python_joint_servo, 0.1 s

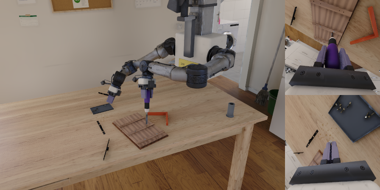R joints 50 42 -56 103 39 -80 99, 601 -239 87, 53 0 -85, -64 -65 -40, 2. L joints 92 19 -93 106 75 -101 -3, 499 46 195, 26 24 -94, -97 1 -26, 34. Torso joints 424. Base. Camera 1201 984 763, -52 -73 -43, -80 60 -4
right.servo_j([0.881, 0.733, -0.973, 1.795, 0.674, -1.388, 1.726])
right.gripper.move(0.002)
left.servo_j([1.601, 0.332, -1.622, 1.842, 1.314, -1.754, -0.054])
left.gripper.move(0.034)
torso.move(0.424)
base.move(0.000, 0.000, 0.000)

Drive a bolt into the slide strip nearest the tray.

right.servo_j([0.885, 0.745, -1.024, 1.875, 0.550, -1.378, 1.700])
right.gripper.move(0.004)
left.servo_j([1.670, 0.326, -1.654, 1.841, 1.373, -1.731, -0.049])
left.gripper.move(0.001)
torso.move(0.419)
